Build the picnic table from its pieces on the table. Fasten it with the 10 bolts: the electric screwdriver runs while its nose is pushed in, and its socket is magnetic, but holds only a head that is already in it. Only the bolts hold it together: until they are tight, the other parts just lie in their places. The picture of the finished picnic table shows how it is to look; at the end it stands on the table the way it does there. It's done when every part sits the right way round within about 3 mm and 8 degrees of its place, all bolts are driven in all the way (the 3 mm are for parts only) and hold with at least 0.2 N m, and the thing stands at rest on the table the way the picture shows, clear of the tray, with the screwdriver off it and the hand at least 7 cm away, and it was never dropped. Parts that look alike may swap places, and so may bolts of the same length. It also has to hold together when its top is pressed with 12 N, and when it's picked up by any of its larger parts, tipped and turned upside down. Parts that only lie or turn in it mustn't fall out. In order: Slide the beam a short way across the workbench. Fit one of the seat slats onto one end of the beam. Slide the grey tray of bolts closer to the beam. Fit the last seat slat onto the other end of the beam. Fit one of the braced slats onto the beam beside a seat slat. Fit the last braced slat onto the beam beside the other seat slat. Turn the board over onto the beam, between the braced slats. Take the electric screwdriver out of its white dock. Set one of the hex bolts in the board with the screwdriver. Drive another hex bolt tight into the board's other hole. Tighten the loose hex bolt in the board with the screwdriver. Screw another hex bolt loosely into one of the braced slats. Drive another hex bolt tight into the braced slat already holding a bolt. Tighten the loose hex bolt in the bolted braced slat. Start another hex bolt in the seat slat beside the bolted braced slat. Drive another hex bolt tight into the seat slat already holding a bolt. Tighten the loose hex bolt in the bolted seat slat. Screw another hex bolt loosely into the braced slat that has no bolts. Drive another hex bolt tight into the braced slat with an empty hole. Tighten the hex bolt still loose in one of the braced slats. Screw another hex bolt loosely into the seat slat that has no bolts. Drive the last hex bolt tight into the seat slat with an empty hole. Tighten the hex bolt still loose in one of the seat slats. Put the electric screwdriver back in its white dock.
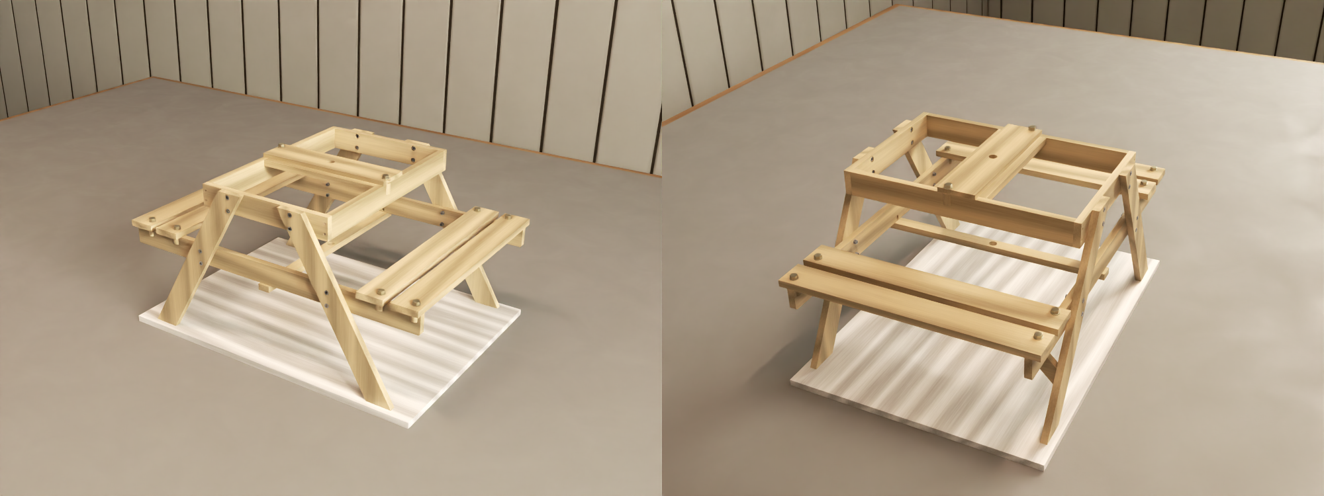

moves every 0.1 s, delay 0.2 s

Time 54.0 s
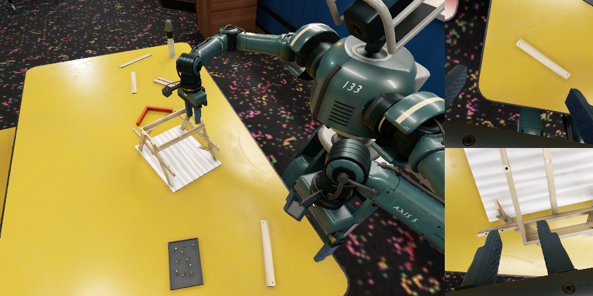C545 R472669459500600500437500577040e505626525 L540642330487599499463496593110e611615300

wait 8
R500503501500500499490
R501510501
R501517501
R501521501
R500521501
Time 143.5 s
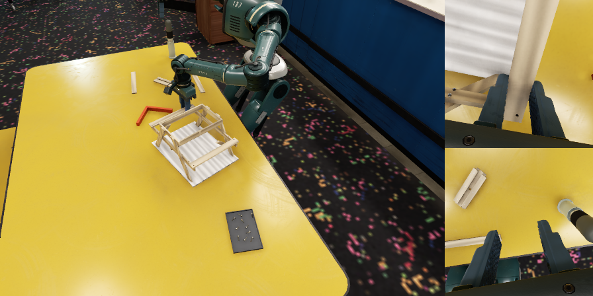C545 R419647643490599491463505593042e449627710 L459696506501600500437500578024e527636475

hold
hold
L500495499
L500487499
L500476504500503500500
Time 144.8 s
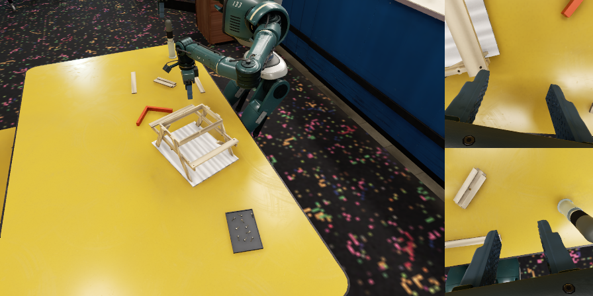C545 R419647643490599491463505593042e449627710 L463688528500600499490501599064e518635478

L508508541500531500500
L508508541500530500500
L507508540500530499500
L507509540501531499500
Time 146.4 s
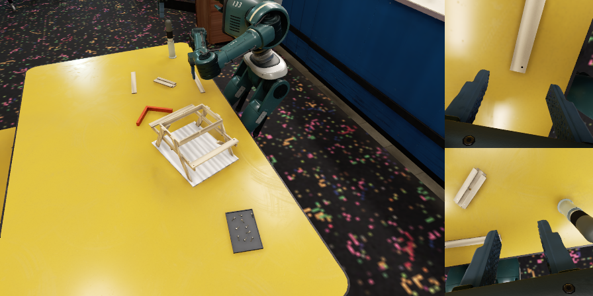C545 R419647643490599491463505593042e449627710 L472700579499600499595501532064e484643505

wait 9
L499503502500500500478
L497514507
L496526512500501500500
L497535514
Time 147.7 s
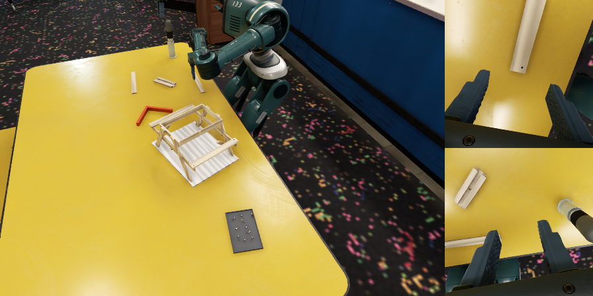C545 R419647643490599491463505593042e449627710 L471700579499600499595501533059e484643506

L499536512
L499529507
L499519502
L500512500
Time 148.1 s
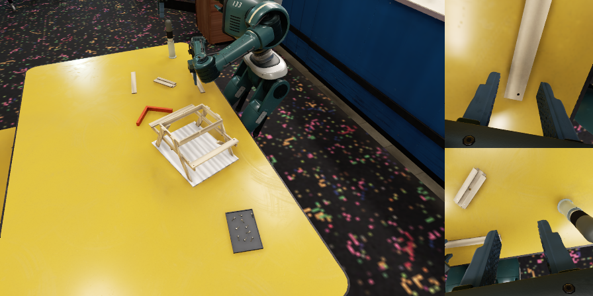C545 R419647643490599491463505593042e449627710 L470715585500600498595501532042e484652512

L501507499
L500504499
L500501500
L500500500
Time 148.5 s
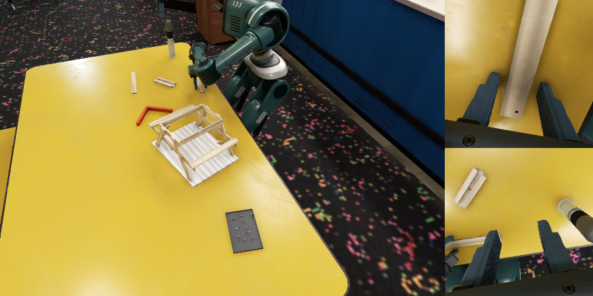C545 R419647643490599491463505593042e449627710 L470720585499600499595501532042e484654512

L500500500500500500460
L500500500500500500460
L500500500500500500464
hold
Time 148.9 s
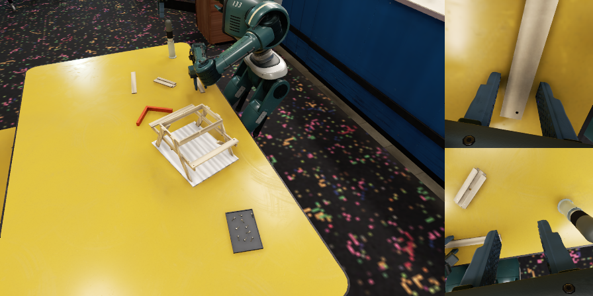C545 R419647643490599491463505593042e449627710 L470720585499600499595501532036e484654512

hold
hold
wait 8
R501498496499497500500 L500494500
R504495487497490499500 L500482500e496489497
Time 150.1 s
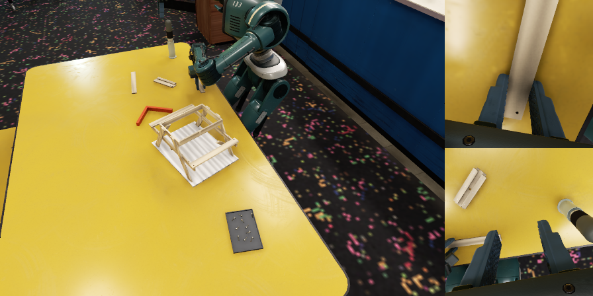C545 R419647643490599491463505593042e449627710 L470720585499600499595501532024e484654512

R507490477495483499500e491495491 L499470499502497501500
R508486468492478499500 L498461497506492502500
R510484463490474499500 L497457496510486502500
R511484461490472499500e484498480 L495458494514479503500
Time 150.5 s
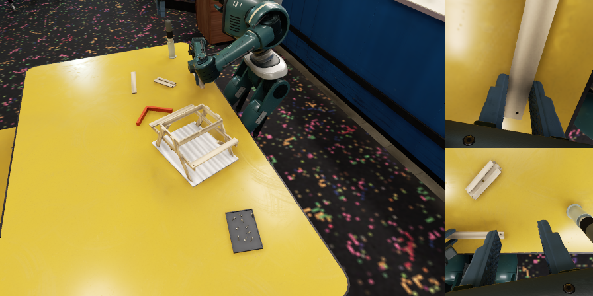C545 R421644636494598484447510584042e446627707 L470711584498600501594501535024e483650511

R511483460489472501500 L493460493517476502500
R512483460487472502500 L493461492519475501500
R511483461486473503500 L493460493519476499500
R510483461486474504500 L493460493520476497500
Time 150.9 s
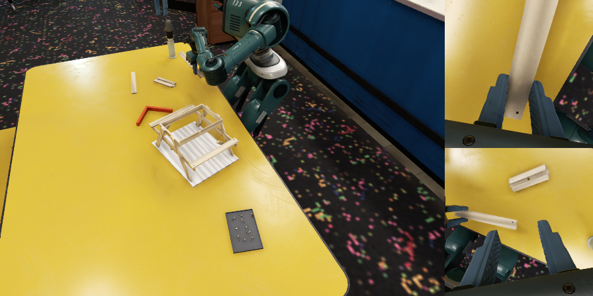C545 R426636617505594465415523547042e438626696 L467691581489596524576492565024e494645496

R511482461486475506500 L493460493521477496500
R512482460485475507500 L493461493521478495500
R512482461484476508500 L494461493521479494500
R512483462484477508500e491503476 L495460493522479492500
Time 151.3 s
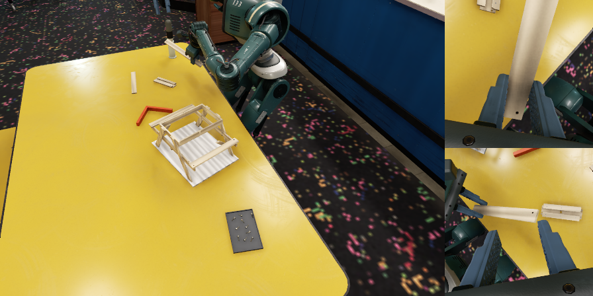C545 R430629601514587452403522512042e434627688 L465675578482588545552470580024e503644488

R511483465484479508500 L494458493522480491500e523496485
R509485470486483508500 L493458493523482490500
R506488478489487507500 L493458492523483489500
R504492485492491505500 L494460492523485488500
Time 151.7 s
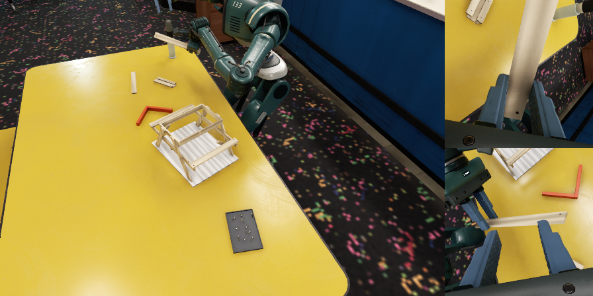C545 R435621586523576439404509475042e430629677 L463657575475572565522439576024e514643481

R502495491495495502500 L494462493522487488500
R501498496 L494468494519489489500
L495475495515492492500
L497483496511495494500
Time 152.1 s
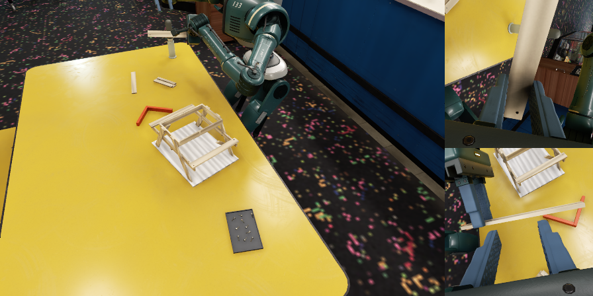C545 R437618580526571434407500463042e428631671 L460639572469550581492414551024e523642477

L498490497506497496500
L499495499503499499500
hold
hold
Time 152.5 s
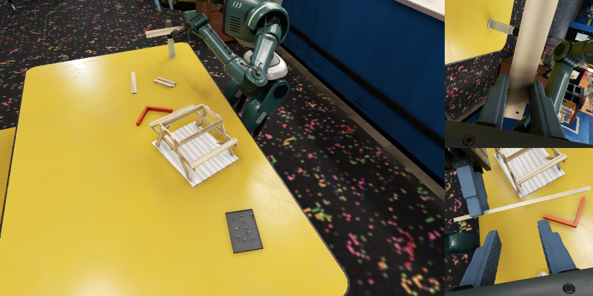C545 R437618580526571434407500464042e428631671 L459633571468543584484410540024e525642476

hold
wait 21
L500501498499500500500
L504504489497499498500
L508508478495499496500
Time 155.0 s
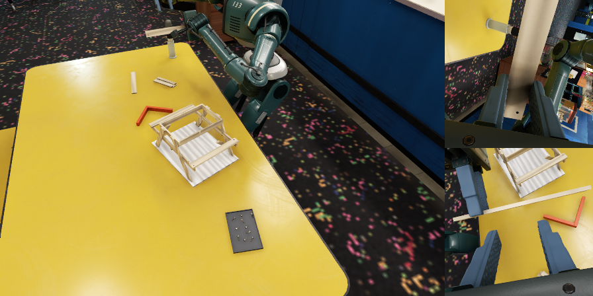C545 R437618580526571434407500464042e428631671 L459634571468543584485410540024e525643476

R500500500500500501500 L512512466492499494500
R500500500 L514515457489498492500
L516517453488498491500e534483492
L517518451487498491500
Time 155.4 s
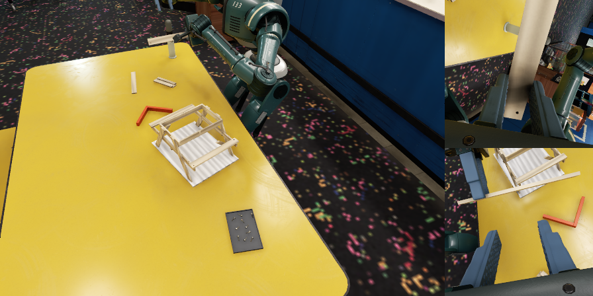C545 R437618580525571434407499464042e429630671 L464638557470555578476417550024e536639473

L517517450487497491500
L516517450487497491500
L515517450487497492500
L515517450487497492500
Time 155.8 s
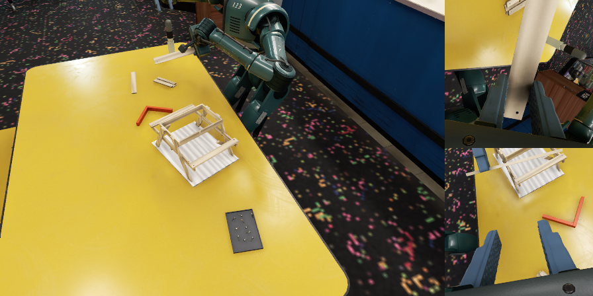C545 R437618580525571434407499464042e428631671 L472646536476572565463431562024e550633472

L515517450487496492500
L515517449487496492500
L515517449487496492500
L515517450487496492500
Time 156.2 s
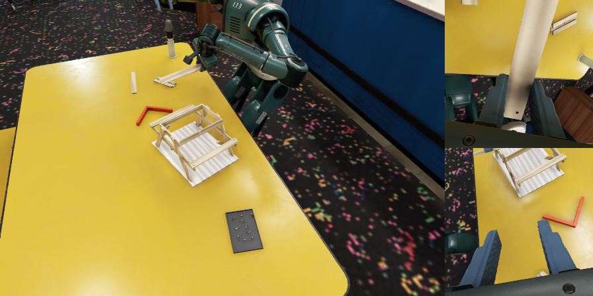C545 R437618580525571434407499464042e428631671 L478652517481584552454446570024e557630472

L515517450486496493500
L515516450486496493500
L517515449486496493500
L518515449486496493500
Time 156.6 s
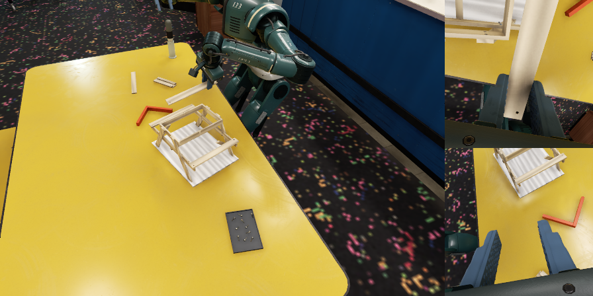C545 R437618580525571434407499464042e428631671 L484659495488593534444466576024e563628473

L519515449486496494500
L518516450486496494500
L517519454487495495500
L514523460489496496500
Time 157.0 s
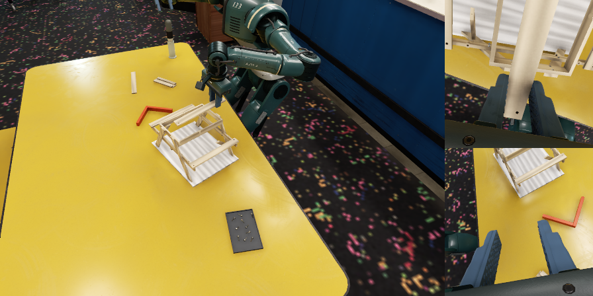C545 R437618580525571434407499464042e428631671 L494666471498599512436490576024e568626475

L508529474492498497500
L502532490
L499526498
L500517500
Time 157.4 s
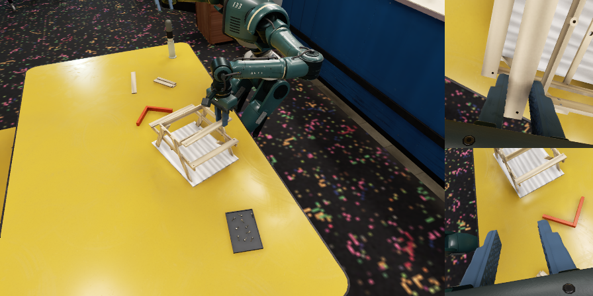C545 R437618580525571434407499464042e428631671 L498677459502600501433501574024e570625475

L500508500
hold
L500500500
hold
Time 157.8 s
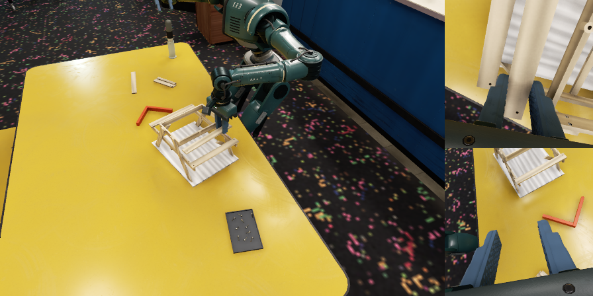C545 R437618580525571434407499464042e428631671 L498683459502600500433501575024e570626475

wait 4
L500502500
L500512501500500501500
L500521501
L500522501500500501500
L499518500
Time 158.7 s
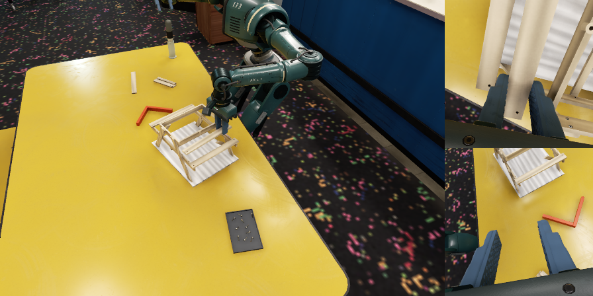C545 R437618580525571434407499464042e428631671 L498686459501600500433501575024e570626475

L500513500499500501500
L500509500
L500506500
L500505500
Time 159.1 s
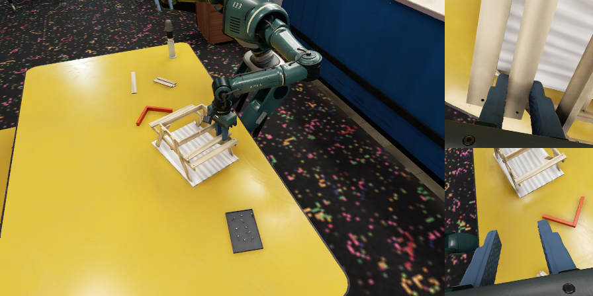C545 R437618580525571434407499464042e428631671 L498693459500600500433500575024e570626475

L500503499
hold
hold
L500501500500500500500
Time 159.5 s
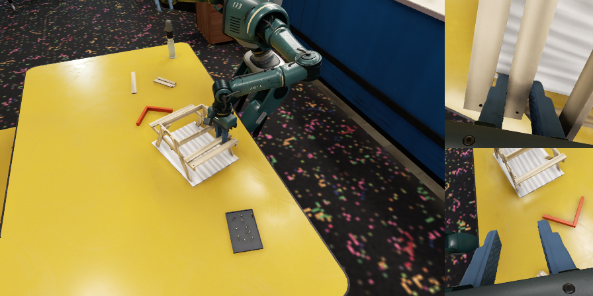C545 R437618580525571434407499464042e428631671 L498695459500600500433500574024e570627475

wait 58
R499501500500500500522 L500501500500500500514
R492510504503500500500 L500501500500500500507
R484521509506501501500 L500500500
R477531515508501502500 L499492500
R472537519509501503500e505507515 L499483500
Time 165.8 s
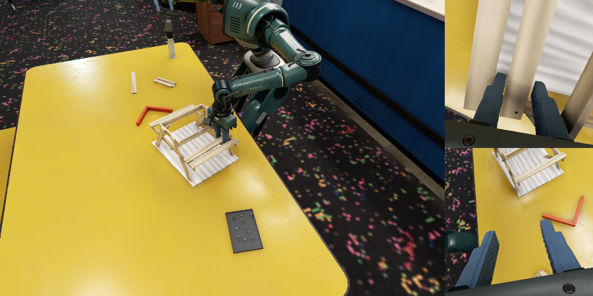C545 R435621581525573436407500464056e429632672 L498695459501600500433501575031e570627475

R469540521510501503500 L500474500
R468540520511502503500 L500467501
R468540520511502503500 L498462506500501501500
R468539521511502503500 L494461513500503501500
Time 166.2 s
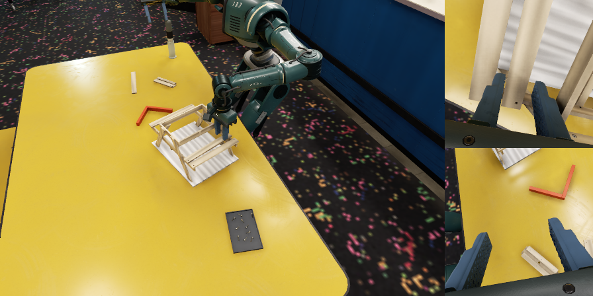C545 R422637589521582446406501465064e431635678 L498687459500600500433500574031e571624476

R469539522511502503500 L487465523500506502500
R469540521511502504500 L481471532500508503500
R468540520511501504500 L480474536500509503500
R467539519511502504500 L480476538500509503500
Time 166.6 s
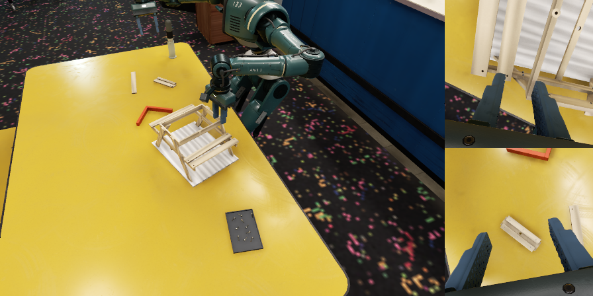C545 R410652596516589458405502468064e432638680 L495672465498600500437499577031e570624475

R468539519510502504500 L479477538499509503500
R469539519510502504500 L479477537499509503500
R468538519511502504500 L480476537500509503500e468506496
R468537520511502504500 L481476536500508503500
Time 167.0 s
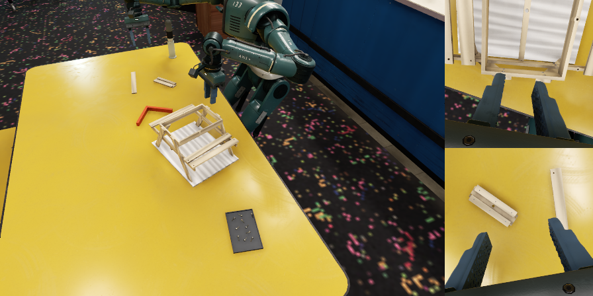C545 R396669605510596473405502470064e432640679 L486662481493600499448497585031e561628473

R468537521510502504500 L484479531499507503500
R470537521510502504500 L487484526499506502500e475498500
R474531518509501504500 L491489518500504502500
R479524514507501503500 L495493511500503501500e491494500
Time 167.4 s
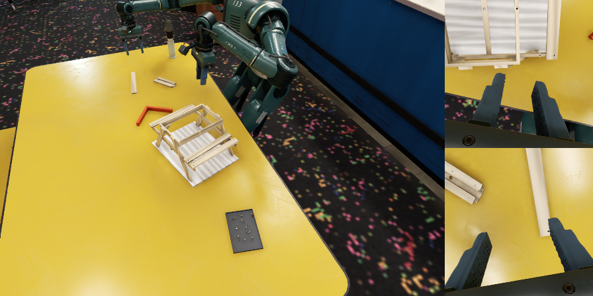C545 R381688615504599490404502474064e431642673 L477651497488599498460497592031e544630472

R484518510505501502500 L498497505
R487512507503501502500
R493506503
hold
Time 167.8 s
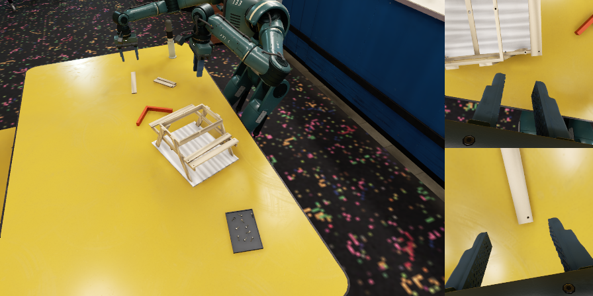C545 R372698620501600499403501475064e430643668 L475648502487599499463497593031e541629472

hold
hold
hold
hold
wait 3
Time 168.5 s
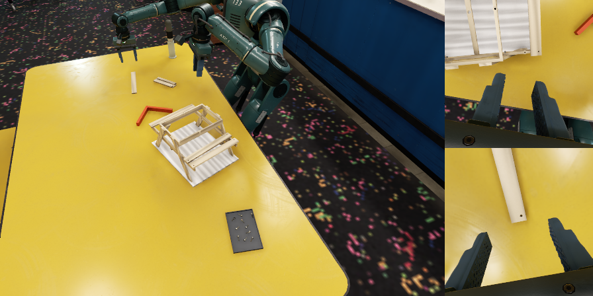C545 R371699621500600500403500475064e430643668 L475648502487599499463496593031e541629472

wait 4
R501505498500500500478
R503516494
R505527490
R505535489500501500500 L499500500
R504535491
R502528495
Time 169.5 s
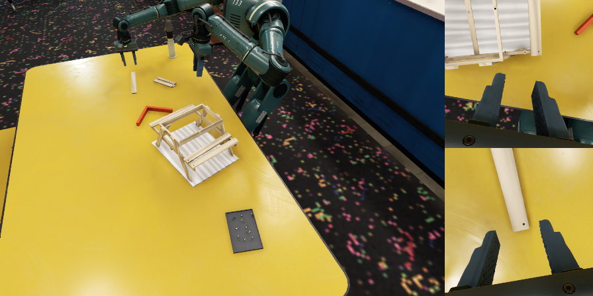C545 R373707618500600500403500476042e431648665 L475648502487599499463496593031e541629472

R500519498
R500512499500500501500
R500508500
hold
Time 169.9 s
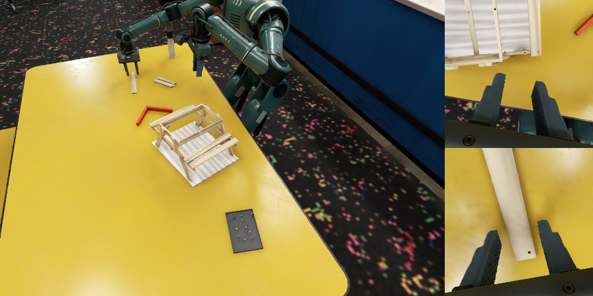C545 R373718616500600500403500476042e432651662 L475648502487599499463496593031e541629472

hold
R500500500500500500460
R500500500500500500460
R500500500500500500460
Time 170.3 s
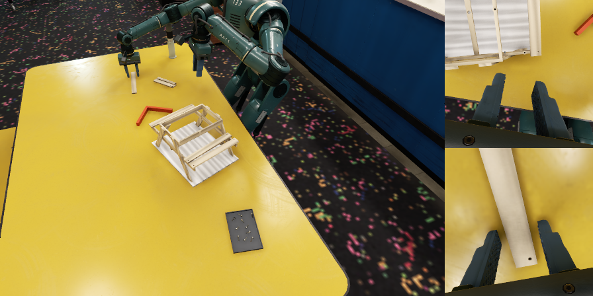C545 R373720616500600500403500476042e433652661 L475648502487599499463496593031e541629472

hold
hold
hold
hold
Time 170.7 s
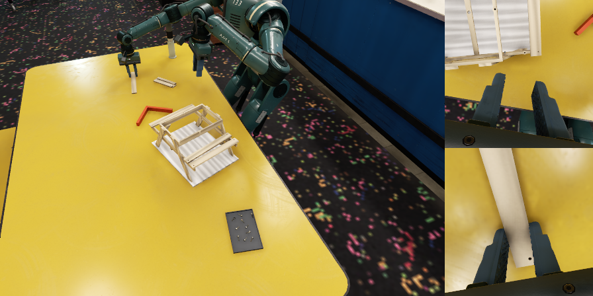C545 R373720616500600500403500476024e433652661 L475648502487599499463496593031e541629472

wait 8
R500495500 L498499503501503501500
R501483500 L494494511503509501500e494496500
R504471498499502499500 L489490521505516502500e488491501
R511464495496506498500 L485486530507522504500e483489501
R520461489492511496500e500493524 L483484535508526505500
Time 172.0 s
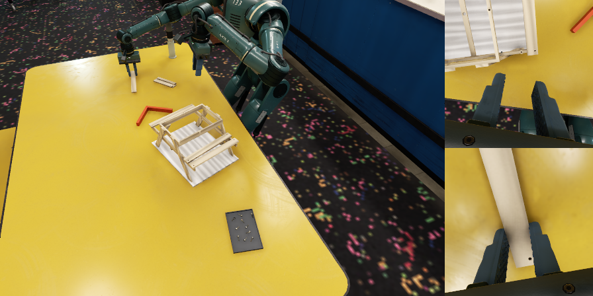C545 R373716616499600500403499476024e432651663 L474647503486599501469494595031e540628472

R531462486489515494500 L483482536508528507500
R537461482487518492500 L482480537508528508500
R541464482486520490500 L481481537508527509500
R540463482486520488500 L480480537508527511500
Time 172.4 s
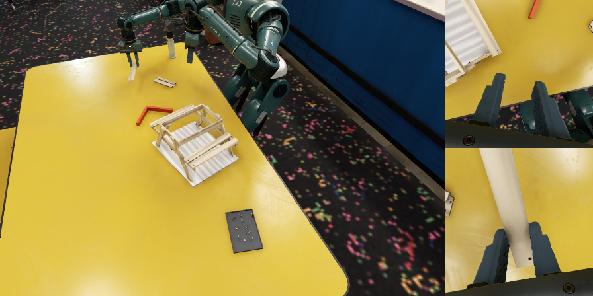C545 R381700612503599489400502491024e432648672 L466640517483597518506483598031e531625473

R539464482487519487500 L482481537508527513500
R539464482487518487500 L483482537508526514500
R539464482488518486500 L482481537507525515500
R539463483488518484500e507499515 L482481537507524516500
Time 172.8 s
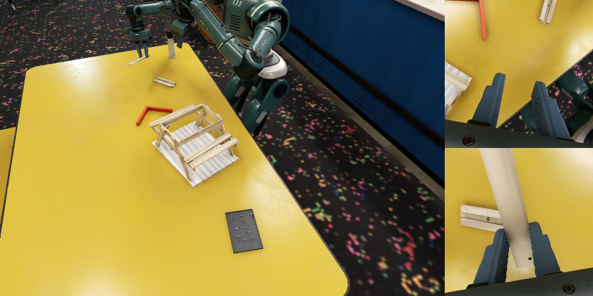C545 R398684605512594468403518518024e436649682 L458632533479591537548477584031e519626477

R540462483488517483500 L484481537507523517500
R541462483488516483500 L486483534506521517500
R541463484489516482500 L487485529505518515500
R540462484489515481500 L489488523504513512500
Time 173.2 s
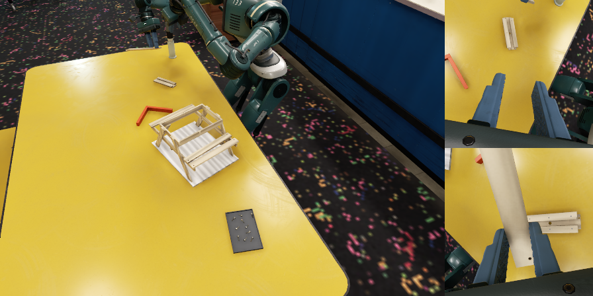C545 R415668598520583448418543537024e439648689 L450624549475581554580485558031e507628482

R540461483489514480500 L493491516503509509500
R538461482490513480500 L496495509502506506500
R537462482491512479500 L498498504
R536464484491510480500
